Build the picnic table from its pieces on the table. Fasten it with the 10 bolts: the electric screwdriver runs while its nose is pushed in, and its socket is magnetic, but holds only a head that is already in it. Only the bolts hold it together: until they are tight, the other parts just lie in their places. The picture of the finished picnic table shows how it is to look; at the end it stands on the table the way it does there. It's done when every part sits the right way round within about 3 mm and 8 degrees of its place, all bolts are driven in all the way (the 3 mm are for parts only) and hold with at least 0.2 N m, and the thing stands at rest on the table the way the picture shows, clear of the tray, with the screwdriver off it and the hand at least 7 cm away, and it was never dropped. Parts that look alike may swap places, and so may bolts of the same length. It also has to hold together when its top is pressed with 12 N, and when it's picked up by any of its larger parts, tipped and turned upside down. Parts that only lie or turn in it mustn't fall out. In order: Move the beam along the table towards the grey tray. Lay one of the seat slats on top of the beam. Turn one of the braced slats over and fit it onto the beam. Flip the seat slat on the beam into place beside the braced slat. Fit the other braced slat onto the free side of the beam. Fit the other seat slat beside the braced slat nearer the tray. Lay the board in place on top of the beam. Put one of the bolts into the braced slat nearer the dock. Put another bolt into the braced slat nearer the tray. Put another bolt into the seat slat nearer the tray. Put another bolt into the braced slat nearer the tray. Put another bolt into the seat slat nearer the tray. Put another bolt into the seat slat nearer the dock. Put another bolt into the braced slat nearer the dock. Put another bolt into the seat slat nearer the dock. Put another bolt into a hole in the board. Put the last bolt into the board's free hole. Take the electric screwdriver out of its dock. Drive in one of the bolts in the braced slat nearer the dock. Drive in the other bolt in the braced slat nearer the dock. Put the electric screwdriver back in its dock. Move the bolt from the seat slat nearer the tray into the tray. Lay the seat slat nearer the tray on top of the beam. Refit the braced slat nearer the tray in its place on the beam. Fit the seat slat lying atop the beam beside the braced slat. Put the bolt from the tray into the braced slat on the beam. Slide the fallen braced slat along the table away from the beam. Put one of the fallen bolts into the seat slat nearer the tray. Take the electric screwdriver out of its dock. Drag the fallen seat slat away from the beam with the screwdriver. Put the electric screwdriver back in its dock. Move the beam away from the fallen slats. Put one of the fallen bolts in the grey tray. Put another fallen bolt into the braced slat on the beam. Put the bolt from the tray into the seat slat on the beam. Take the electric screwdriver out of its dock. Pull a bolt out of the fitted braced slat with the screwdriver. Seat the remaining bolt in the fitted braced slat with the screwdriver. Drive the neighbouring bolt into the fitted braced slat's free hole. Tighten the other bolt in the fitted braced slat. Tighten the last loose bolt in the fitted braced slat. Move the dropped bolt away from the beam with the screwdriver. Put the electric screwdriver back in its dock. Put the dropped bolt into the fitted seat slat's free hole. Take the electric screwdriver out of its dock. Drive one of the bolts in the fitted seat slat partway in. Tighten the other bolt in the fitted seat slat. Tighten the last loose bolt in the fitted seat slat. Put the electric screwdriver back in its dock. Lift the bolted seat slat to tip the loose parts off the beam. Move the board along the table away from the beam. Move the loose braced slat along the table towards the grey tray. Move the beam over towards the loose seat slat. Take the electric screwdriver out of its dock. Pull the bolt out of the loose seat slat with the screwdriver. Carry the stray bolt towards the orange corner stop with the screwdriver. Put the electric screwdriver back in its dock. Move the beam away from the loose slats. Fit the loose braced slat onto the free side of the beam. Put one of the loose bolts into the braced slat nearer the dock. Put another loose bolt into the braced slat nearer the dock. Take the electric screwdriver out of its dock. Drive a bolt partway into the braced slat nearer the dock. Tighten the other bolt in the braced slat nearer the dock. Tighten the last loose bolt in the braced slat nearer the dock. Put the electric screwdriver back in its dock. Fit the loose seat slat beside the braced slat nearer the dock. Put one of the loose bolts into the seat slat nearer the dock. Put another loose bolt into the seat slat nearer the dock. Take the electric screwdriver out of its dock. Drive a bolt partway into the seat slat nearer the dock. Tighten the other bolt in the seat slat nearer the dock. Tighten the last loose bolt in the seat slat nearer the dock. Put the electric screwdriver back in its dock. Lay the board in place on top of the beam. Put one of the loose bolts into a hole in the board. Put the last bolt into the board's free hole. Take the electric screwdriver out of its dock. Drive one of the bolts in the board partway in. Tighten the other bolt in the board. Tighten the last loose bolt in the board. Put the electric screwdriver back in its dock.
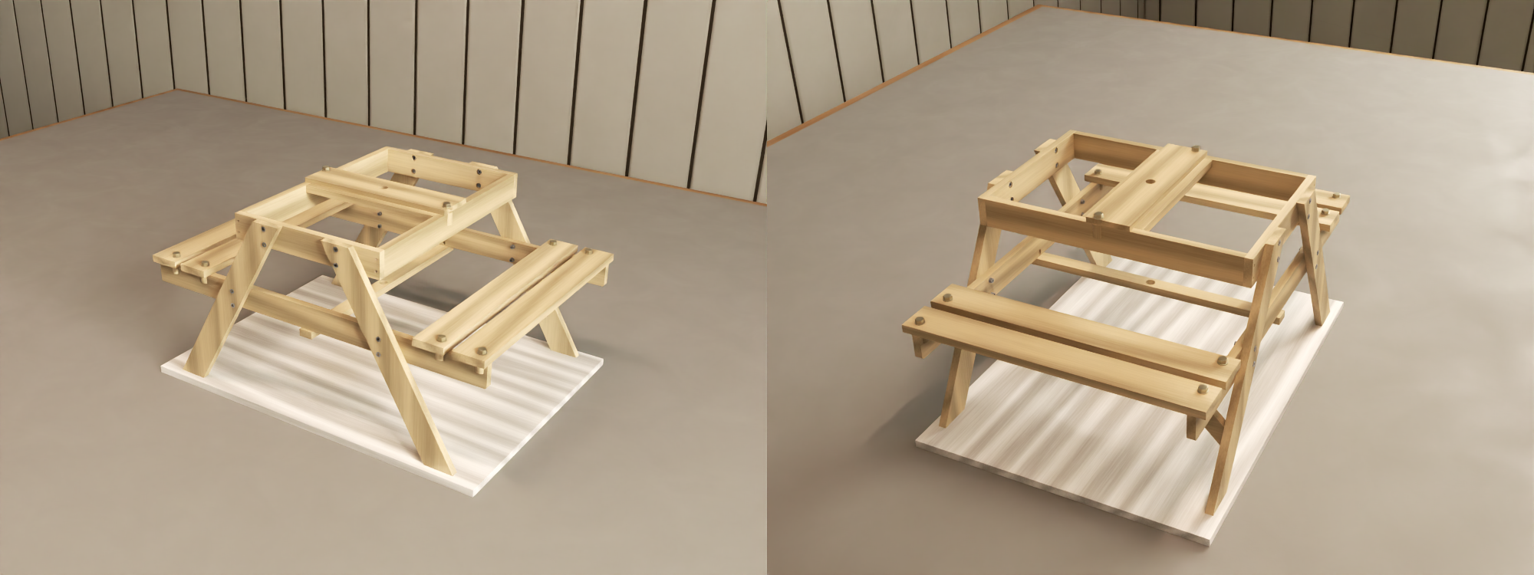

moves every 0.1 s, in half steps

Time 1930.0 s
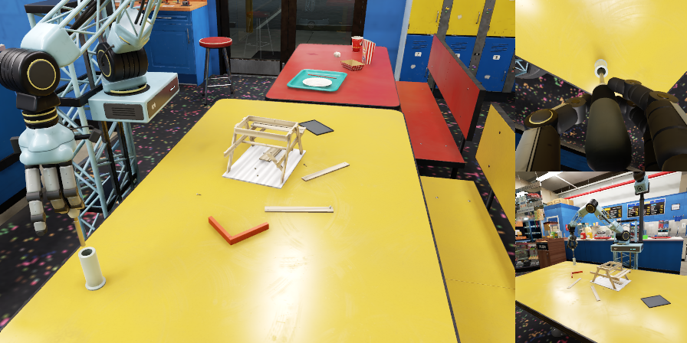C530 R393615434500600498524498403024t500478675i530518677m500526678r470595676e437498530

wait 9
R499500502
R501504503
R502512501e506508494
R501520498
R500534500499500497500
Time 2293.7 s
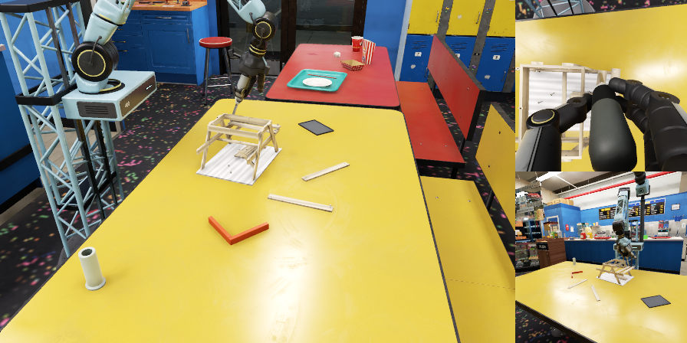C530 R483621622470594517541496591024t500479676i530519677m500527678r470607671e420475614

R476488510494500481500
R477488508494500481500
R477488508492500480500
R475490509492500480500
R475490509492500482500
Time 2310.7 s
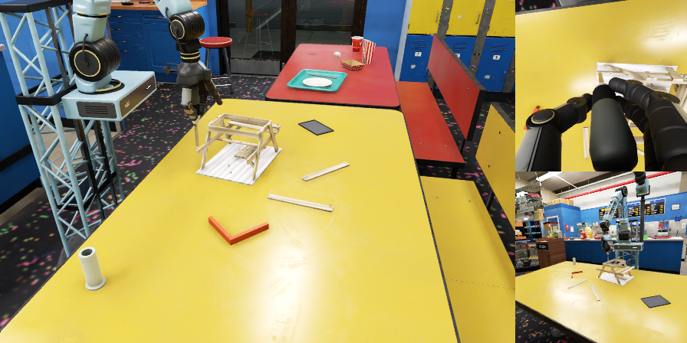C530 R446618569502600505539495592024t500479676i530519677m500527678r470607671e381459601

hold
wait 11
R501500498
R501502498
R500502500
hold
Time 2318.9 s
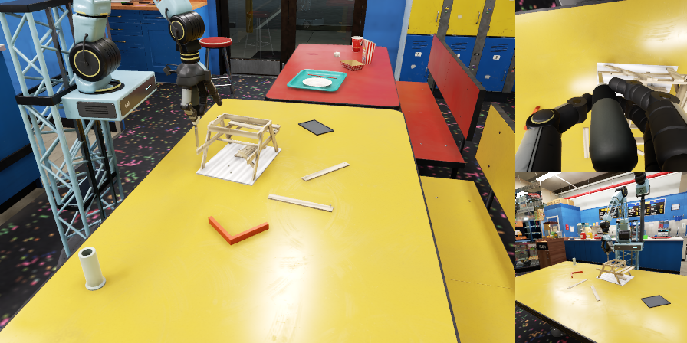C530 R446618569502600505539495592024t500479676i530519677m500526678r470607671e381459601

hold
hold
hold
hold
hold
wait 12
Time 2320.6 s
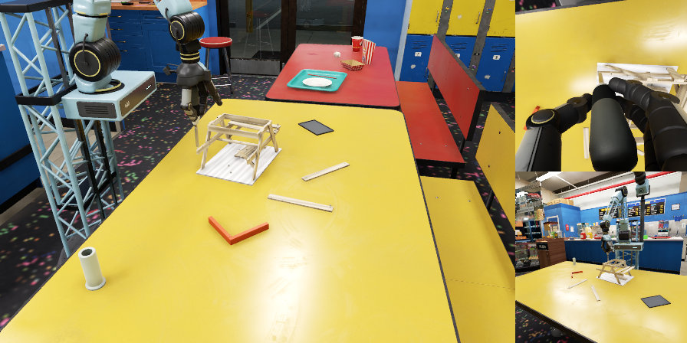C530 R446618569502600505539495592024t500479676i530519677m500526678r470607671e381459601

hold
hold
hold
hold
hold
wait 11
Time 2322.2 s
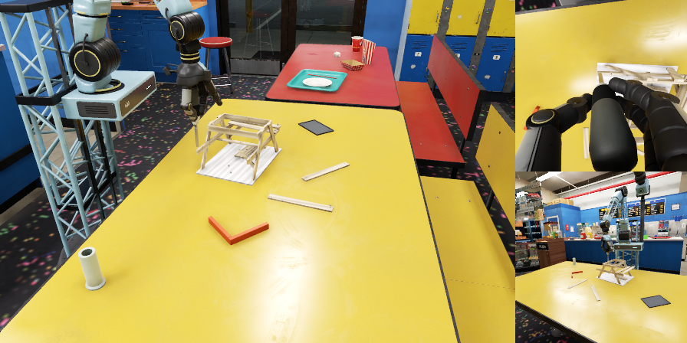C530 R446618569502600505539495592024t500479676i530519677m500526678r470607671e381459601

hold
hold
hold
hold
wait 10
R500500500
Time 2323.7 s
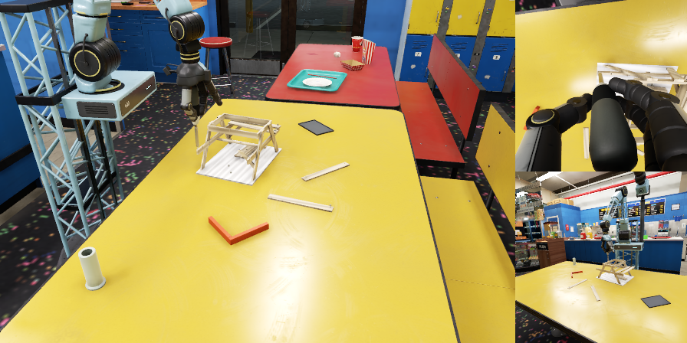C530 R446618569502600505539495592024t500479676i530519677m500526678r470607671e381459601

hold
hold
hold
hold
hold
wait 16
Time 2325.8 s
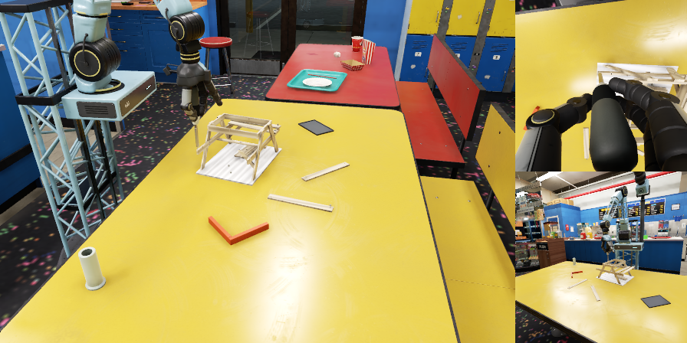C530 R446618569502600505539495592024t500479676i530519677m500526678r470607671e381459601

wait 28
Ri500481493
hold
hold
hold
hold
hold
hold
hold
hold
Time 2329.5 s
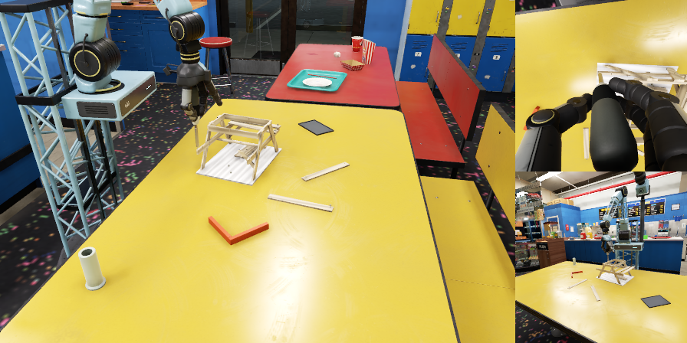C530 R446618569502600505539495592024t500479676i530519677m500526678r470607671e382459601

hold
hold
hold
hold
hold
hold
hold
hold
hold
hold
hold
Ri500481492
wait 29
R498500499500504500500
R497500496500524500500
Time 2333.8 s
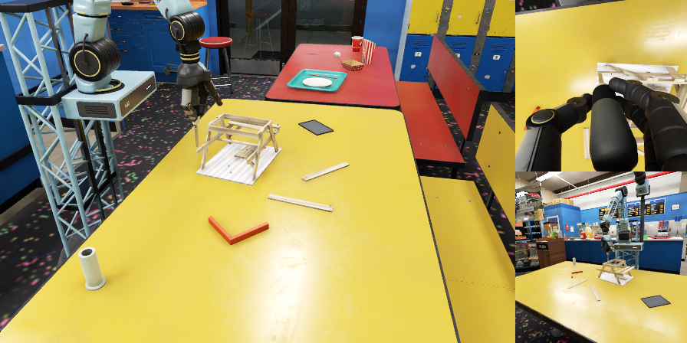C530 R446618569502600505540495592024t500479676i530519677m500526678r470607671e381459601

R496500495500544500500
R495500497501552498500e497500510
R495500497501552498500
R496500498500552500500
R495500497500552500500
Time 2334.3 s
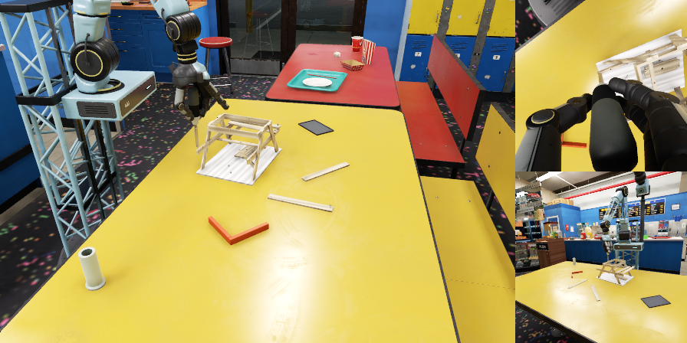C530 R445618568504600504577494564024t500479676i530519677m500526678r470607671e380459603

R494500499500552500500
R493500501500552500500
R496500500500550500500
R496500500500550500500
R495500502500552500500
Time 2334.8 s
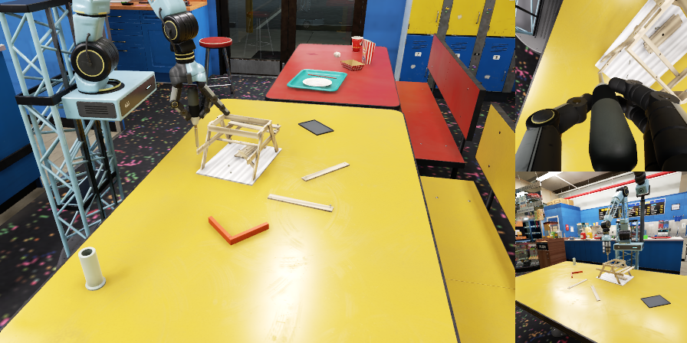C530 R444618568506600501598494520024t500479676i530519677m500526678r470607671e378458604

R495500502500552500500
R495500502500552500500
R495500502500552500500
R496500503500552500500
R498500504500552500500
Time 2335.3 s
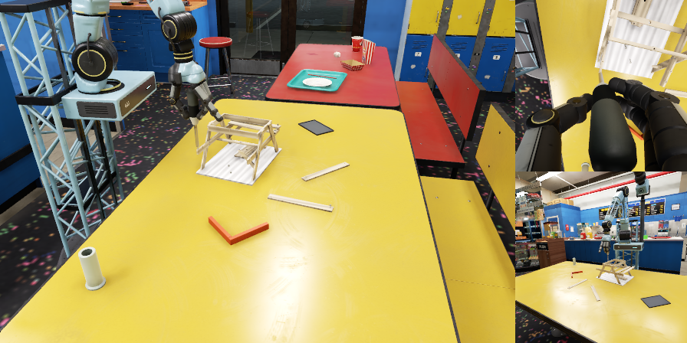C530 R442618568505600498595494471024t500479676i530519677m500526678r470607671e377458605

R498500504500552500500
R497498505500552500500
R497498505500550500500
R498498504500552500500
R498498504500552500500
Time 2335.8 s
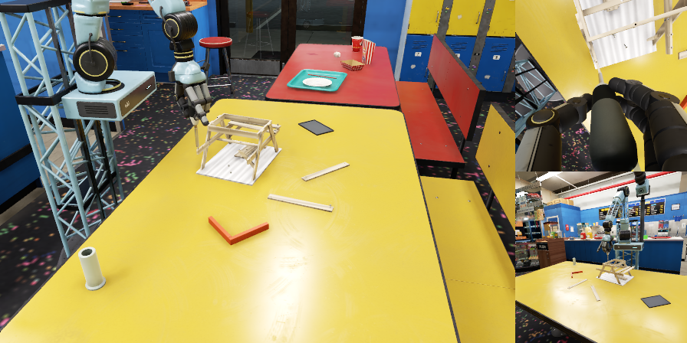C530 R442618569504600496570495429024t500479676i530519677m500526678r470607671e376458606

R497498505500546500500
R498498504500528500500
hold
hold
hold
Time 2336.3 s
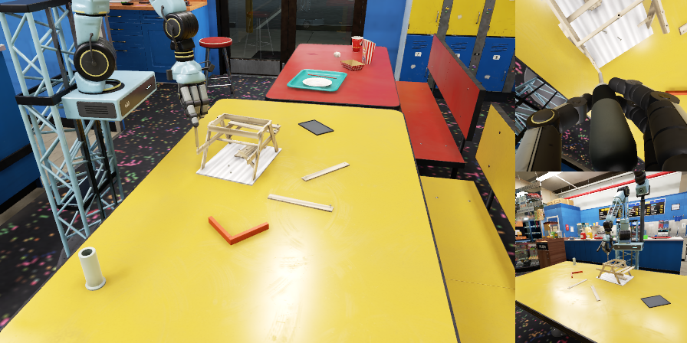C530 R441618570502600496553495415024t500479676i530519677m500526678r470607671e377458606

hold
R500500500498500499500
hold
hold
hold
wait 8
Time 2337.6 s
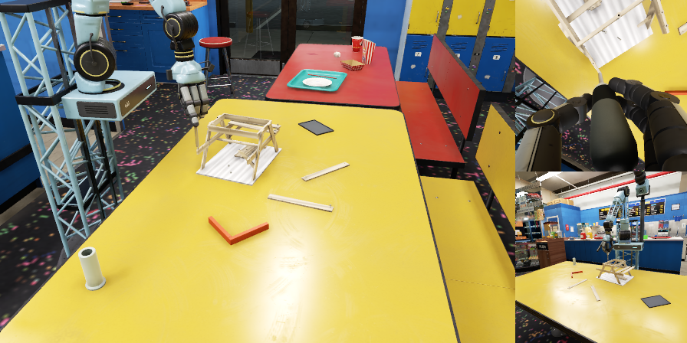C530 R441618570503600495552494415024t500479676i530519677m500526678r470607671e376458606

R500498500500518500500
R501500503500538500500
R500500504499550502500
R500500504499552502500
R500500504498552499500
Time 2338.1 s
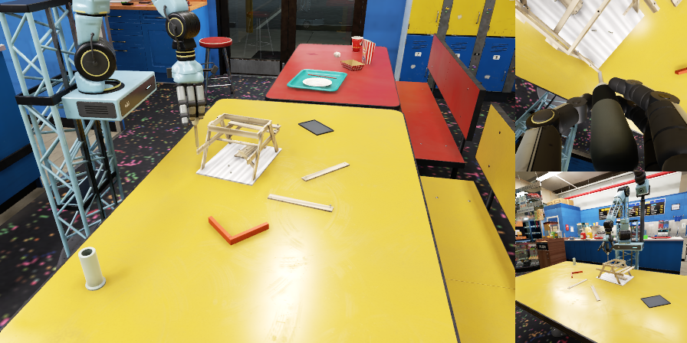C530 R441618571500600494522494403024t500479676i530519677m500526678r470607671e378458607

R502502505498552499500
R502502505500552500500
R504502505500552500500e517506518
R503502504500552500500
R503502504499552502500
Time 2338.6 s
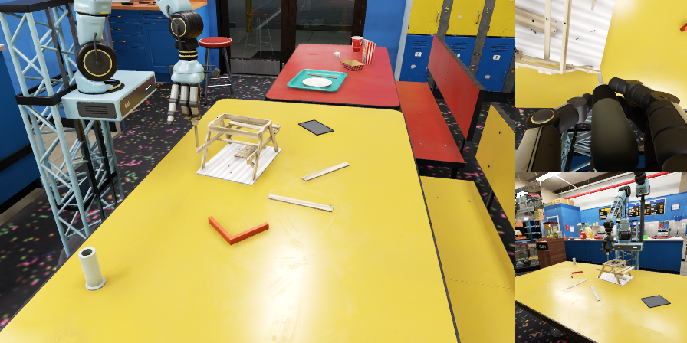C530 R442618572498600495472494404024t500479676i530519677m500526678r470607671e380459611

R504502502499552502500
R505502503500552500500
R504500502500552500500
R504500502500552500500
R504502502500552500500
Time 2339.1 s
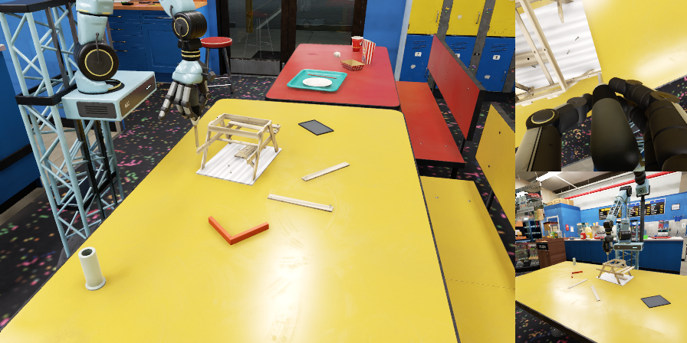C530 R443618573495600497430494429024t500479675i530519677m500526678r470607671e384460614

R504502502499552502500
R504500500499550502500
R506500501500550500500
R504502500500552500500
R504502500500552500500
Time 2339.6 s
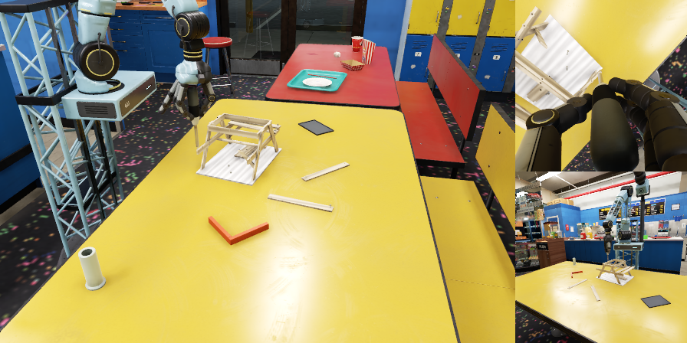C530 R444618573494600500405494471024t500479675i530519677m500526678r470607671e388461617

R505500498500552500500
R505500498500550500500
R503502499499534502500
hold
hold
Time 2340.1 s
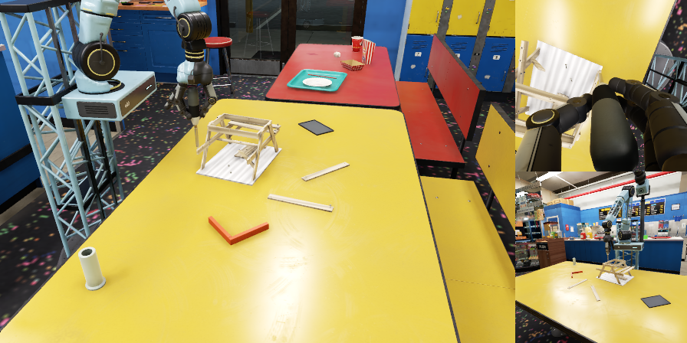C530 R445618573494600501400493506024t500479675i530519677m500526678r470607671e391462621

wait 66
R500500500
hold
hold
hold
hold
hold
hold
hold
hold
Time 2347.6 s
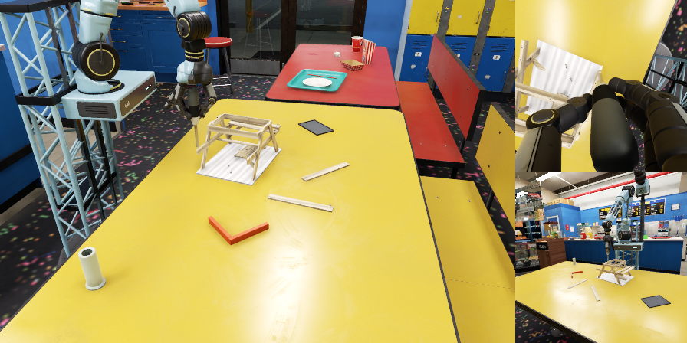C530 R445618573494600501400494505024t500479675i530519677m500526678r470607671e391462621

hold
hold
hold
hold
hold
hold
hold
hold
hold
hold
hold
hold
R500498500
hold
hold
hold
hold
hold
hold
hold
hold
hold
hold
hold
hold
hold
Rt500525488
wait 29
R500496500
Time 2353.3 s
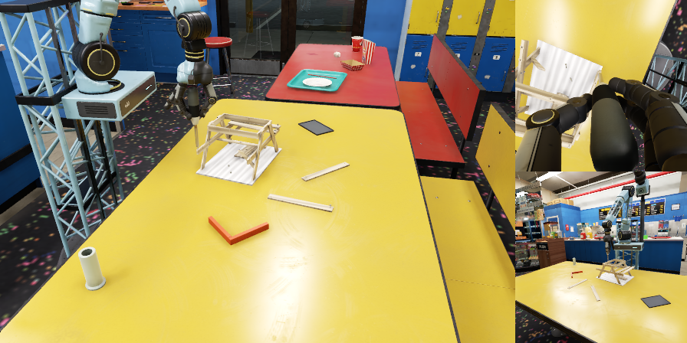C530 R445618573494600501400493505024t500479675i530519677m500526678r470607671e391462621

hold
hold
hold
hold
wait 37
R501498498
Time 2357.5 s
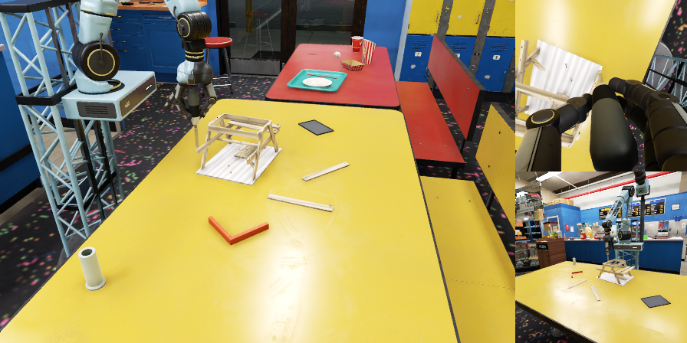C530 R445618573493600501400493505024t500479675i530519677m500526678r470607671e391462621

R504500497
R514500494502500510500e538514509
R527502492506500523500
R539506491506500531500
R539506491508500532500
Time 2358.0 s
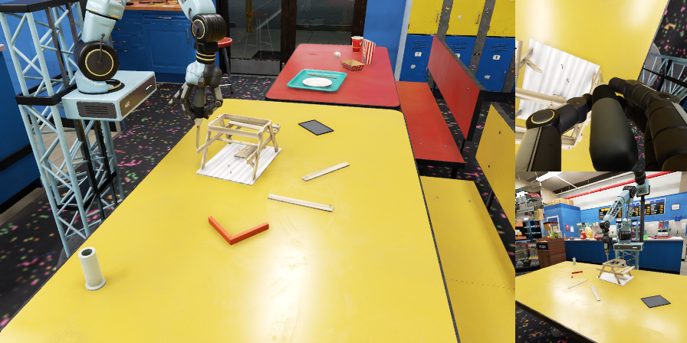C530 R449619572483598504402482505024t500479675i530519677m500527678r470607671e406468625

R537508490508500532500
R539512487507500533500
R537512490508500532500
R522506493506500519500
R505498496
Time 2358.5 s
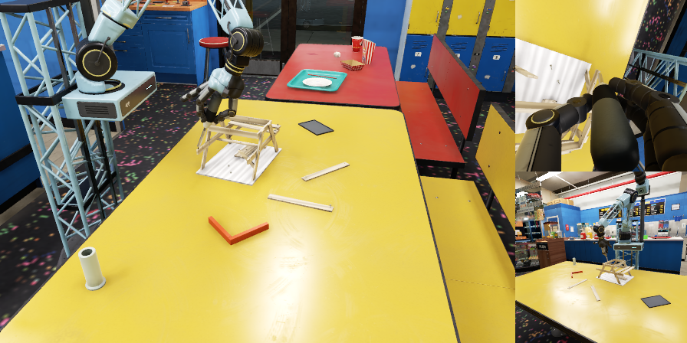C530 R459621570454588511411454503024t500479675i530519677m500527678r470607671e432484628

R498490499
R502490501498500499500
Rm500479493
hold
R498496499
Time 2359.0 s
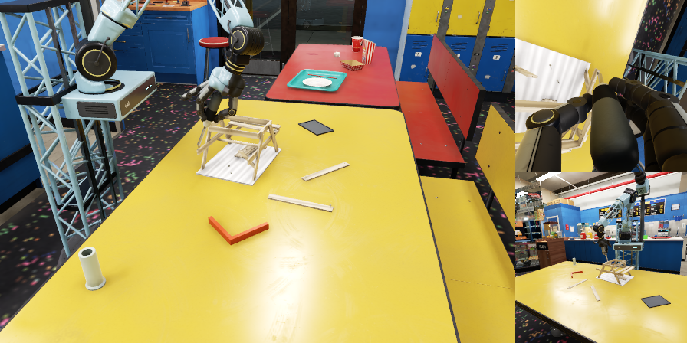C530 R459620570455589510411454503024t500479675i530519677m500527678r470607671e431484628

hold
hold
hold
hold
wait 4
Rt500525489
